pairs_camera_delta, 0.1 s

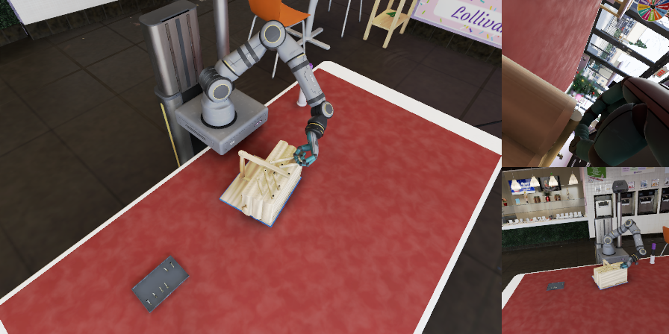R 153 -17 1014, -84 55 -1, 47 70 -54, 0, tips 15 34 91, 16 44 92, 6 36 58. Base. Camera 946, 1 -61 -79

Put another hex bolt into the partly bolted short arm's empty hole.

thumb thumb_x=-1 thumb_y=+2 thumb_z=+0 index index_x=+0 index_y=-2 index_z=-1 | base forward=+0 left=+0 turn_left=+0.0
